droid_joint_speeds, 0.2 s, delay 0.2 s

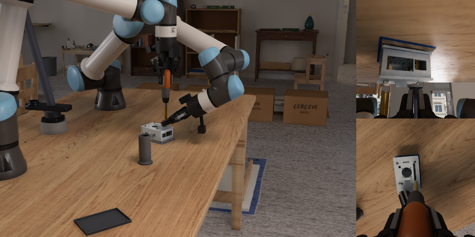R joints 35 14 92 106 90 -115, 455 20 228, -1 -1 -100, 50 87 -1, 34. L joints 26 52 58 52 70 12, 474 -21 80, -86 4 -51, -5 -100 0, 4. Camera 911 -1527 524, -25 93 -27, 97 26 0

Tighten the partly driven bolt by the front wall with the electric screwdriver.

[-0.07, -0.14, 0.19, 0.05, 0.00, -0.07, 1.00, 0.00, 0.01, 0.01, 0.02, 0.00, 0.00, 0.92]
